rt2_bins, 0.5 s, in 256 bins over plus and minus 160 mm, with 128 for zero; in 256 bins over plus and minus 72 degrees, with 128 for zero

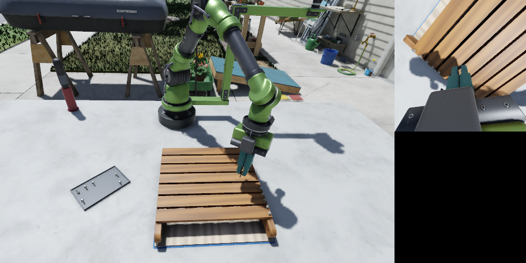R 427 189 112, 16 -10 -98, -56 -83 0, 6. Camera 838 10 551, -80 8 -60, 7 100 5

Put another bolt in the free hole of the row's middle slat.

0 125 170 105 123 121 141 255
